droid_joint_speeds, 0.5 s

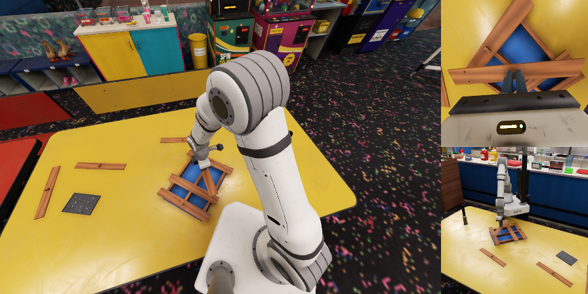R joints -61 33 121 0 26 -73, 278 388 112, 0 0 -100, -72 -70 0, 7. Torso joints 525. Base. Head 22 55. Camera -10 177 785, 53 22 -82, 38 -92 0

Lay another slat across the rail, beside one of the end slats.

[-0.42, 0.02, 0.10, 0.00, -0.12, -0.51, 1.00, 0.000, 0.000, 0.000, 0.000, 0.00, 0.00]
